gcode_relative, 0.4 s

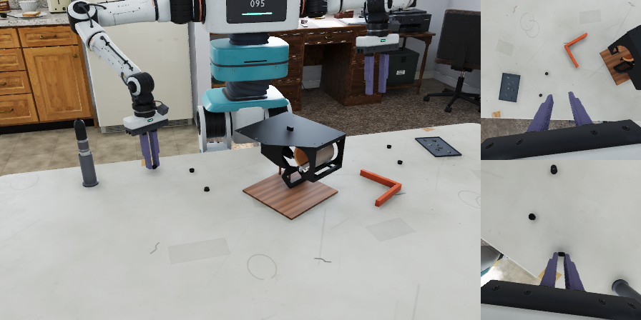R 324 -386 27, 6 3 -100, 51 -86 0, 16. L 382 331 237, 17 3 -98, 18 -98 0, 40. Base. Camera 1528 -378 659, -86 20 -47, 23 97 0

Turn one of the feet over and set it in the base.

T1 G91 G1 X1.1 Y-0.4 Z-10.8 A4.7 B-7.2 C-0.4 S14.1
